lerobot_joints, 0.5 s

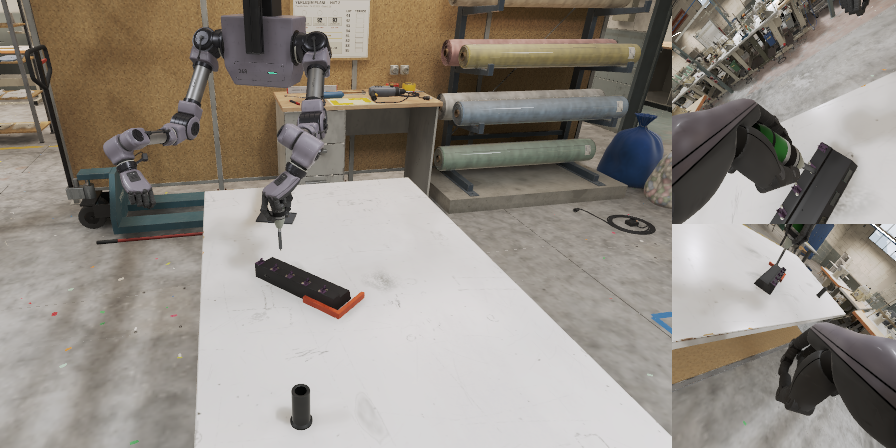R joints 28 6 74 38 -83 -60, 580 -230 143, 0 0 -100, 50 87 0, 0, tips 15 41 108, 21 50 109, 5 44 70, -11 40 62, -27 38 56. L joints 43 9 62 35 -82 -50, 657 278 223, -2 2 -100, -68 74 3, 29, tips 15 -20 124, 22 -64 125, 5 -64 124, -12 -43 56, -28 -40 51. Torso joints 563. Base. Camera 1837 744 831, -87 -21 -45, -24 97 2
{"right_j1.pos": 27.8, "right_j2.pos": 6.4, "right_j3.pos": 73.9, "right_j4.pos": 38.2, "right_j5.pos": -83.1, "right_j6.pos": -60.5, "right_grip.pos": 0, "right_thumb_x.pos": 15.3, "right_thumb_y.pos": 41.0, "right_thumb_z.pos": 107.9, "right_index_x.pos": 21.1, "right_index_y.pos": 50.4, "right_index_z.pos": 109.4, "right_middle_x.pos": 5.0, "right_middle_y.pos": 43.8, "right_middle_z.pos": 69.6, "right_ring_x.pos": -11.4, "right_ring_y.pos": 40.3, "right_ring_z.pos": 62.3, "right_little_x.pos": -27.2, "right_little_y.pos": 37.8, "right_little_z.pos": 56.3, "left_j1.pos": 43.2, "left_j2.pos": 9.4, "left_j3.pos": 61.5, "left_j4.pos": 34.6, "left_j5.pos": -82.5, "left_j6.pos": -50.1, "left_grip.pos": 30, "left_thumb_x.pos": 14.8, "left_thumb_y.pos": -20.1, "left_thumb_z.pos": 124.1, "left_index_x.pos": 22.0, "left_index_y.pos": -64.1, "left_index_z.pos": 124.7, "left_middle_x.pos": 5.0, "left_middle_y.pos": -63.5, "left_middle_z.pos": 124.3, "left_ring_x.pos": -11.8, "left_ring_y.pos": -42.6, "left_ring_z.pos": 55.7, "left_little_x.pos": -27.7, "left_little_y.pos": -39.8, "left_little_z.pos": 51.0, "t1.pos": 562.9, "forward.pos": 0.0, "left.pos": 0.0, "turn_left.pos": 0.0}

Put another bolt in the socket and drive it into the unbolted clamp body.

{"right_j1.pos": 27.9, "right_j2.pos": 6.2, "right_j3.pos": 73.7, "right_j4.pos": 37.9, "right_j5.pos": -83.1, "right_j6.pos": -60.5, "right_grip.pos": 0, "right_thumb_x.pos": 16.0, "right_thumb_y.pos": 42.9, "right_thumb_z.pos": 106.9, "right_index_x.pos": 21.1, "right_index_y.pos": 49.1, "right_index_z.pos": 108.5, "right_middle_x.pos": 5.0, "right_middle_y.pos": 43.7, "right_middle_z.pos": 69.7, "right_ring_x.pos": -11.5, "right_ring_y.pos": 40.3, "right_ring_z.pos": 62.4, "right_little_x.pos": -27.4, "right_little_y.pos": 37.8, "right_little_z.pos": 56.4, "left_j1.pos": 43.3, "left_j2.pos": 9.5, "left_j3.pos": 61.7, "left_j4.pos": 34.7, "left_j5.pos": -82.5, "left_j6.pos": -50.1, "left_grip.pos": 14, "left_thumb_x.pos": 19.0, "left_thumb_y.pos": -53.0, "left_thumb_z.pos": 114.1, "left_index_x.pos": 21.0, "left_index_y.pos": -46.2, "left_index_z.pos": 117.8, "left_middle_x.pos": 5.0, "left_middle_y.pos": -46.6, "left_middle_z.pos": 116.3, "left_ring_x.pos": -11.6, "left_ring_y.pos": -42.7, "left_ring_z.pos": 55.6, "left_little_x.pos": -27.5, "left_little_y.pos": -39.9, "left_little_z.pos": 50.9, "t1.pos": 563.0, "forward.pos": -9.5, "left.pos": -13.3, "turn_left.pos": -6.7}
